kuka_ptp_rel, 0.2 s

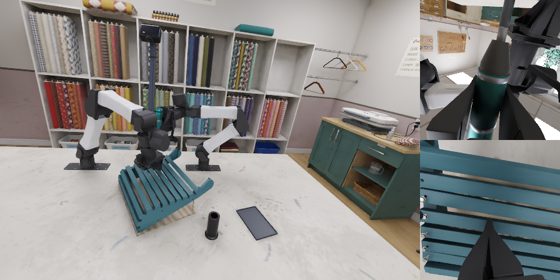R joints 54 29 74 76 81 98, 244 76 106, -11 11 -99, 69 72 0, 0. L joints 101 -48 142 7 151 9, 159 50 248, 76 -64 -10, 64 76 2, 37. Camera 990 135 556, -91 18 -37, 15 98 11

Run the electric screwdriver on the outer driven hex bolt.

L: GRIP(26.4)
